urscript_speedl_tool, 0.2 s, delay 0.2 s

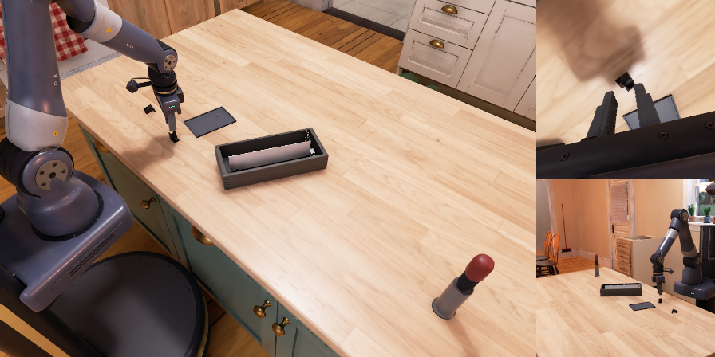R -290 679 848, -8 100 5, -44 -8 89, 25. Base. Camera 748, 0 74 68, 100 0 0

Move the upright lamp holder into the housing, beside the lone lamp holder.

speedl(in_tool([0.002, 0.008, 0.002, 0.14, -0.04, -0.42]), a=5)
rq_move(196)
set_base([0.000, 0.000, 0.00])
